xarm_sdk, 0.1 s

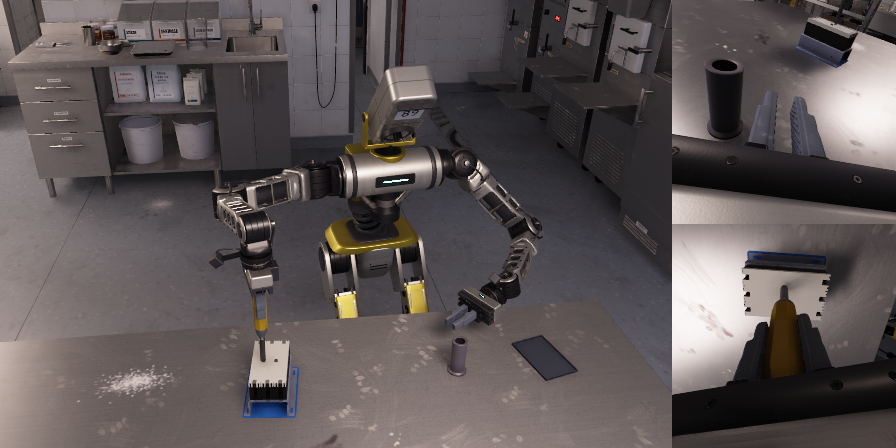R 485 -451 1009, 1 -1 -100, -100 -4 -1, 28. L 458 45 848, 36 -92 -14, -93 -36 0, 15. Base. Camera 1625 -582 1864, -84 23 -49, 26 97 0
right.set_servo_cartesian([485.5, -451.4, 1009.4, -179.5, -0.7, -87.6])
right.set_gripper_position(213)
left.set_servo_cartesian([457.6, 45.1, 848.3, 179.0, -81.7, -67.6])
left.set_gripper_position(119)
base.move(0.0, 0.0, 0.0)

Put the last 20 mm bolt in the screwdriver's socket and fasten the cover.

right.set_servo_cartesian([485.2, -452.1, 1002.6, -180.1, -0.5, -87.7])
right.set_gripper_position(0)
left.set_servo_cartesian([457.8, 44.4, 848.3, 179.1, -81.7, -67.7])
